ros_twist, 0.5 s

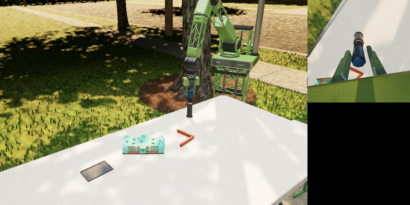R 807 -65 927, 0 -1 -100, -59 81 0, 43. Base. Camera 2390 583 1641, -78 -47 -41, -51 86 -2

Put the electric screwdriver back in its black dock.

twist: {linear: {x: 0.001, y: -0.001, z: 0.112}, angular: {x: 0.00, y: 0.00, z: 0.00}}
gripper: {position: 0.043}
cmd_vel: {linear: {x: 0.000, y: 0.000}, angular: {z: 0.000}}
